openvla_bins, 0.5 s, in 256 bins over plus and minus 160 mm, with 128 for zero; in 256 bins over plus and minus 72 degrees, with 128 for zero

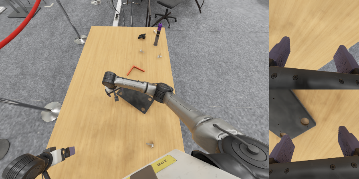R -147 12 686, 0 41 91, -86 47 -21, 94. L -377 345 467, 0 41 91, -92 36 -16, 94. Base. Head -24 66. Camera 1513, 0 -41 -91

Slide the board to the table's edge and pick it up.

122 81 179 127 114 96 255 128 128 128 128 128 128 255 128 128 128 128 128
